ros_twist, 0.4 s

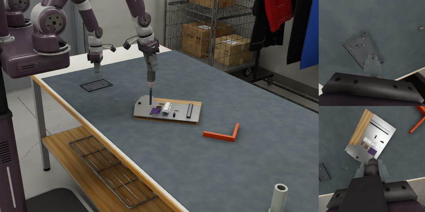R 485 -222 249, 26 -1 -97, -7 -100 -1, 36. L 444 206 72, -3 -10 -99, -61 -78 9, 2. Base. Camera -435 -1485 845, 54 71 -45, 80 -60 2

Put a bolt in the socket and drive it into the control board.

right_twist: {linear: {x: -0.018, y: 0.075, z: 0.026}, angular: {x: 0.45, y: 0.04, z: 0.25}}
right_gripper: {position: 0.027}
left_twist: {linear: {x: -0.005, y: -0.189, z: 0.006}, angular: {x: -0.71, y: -0.33, z: -0.74}}
left_gripper: {position: 0.000}
cmd_vel: {linear: {x: 0.000, y: 0.000}, angular: {z: 0.000}}
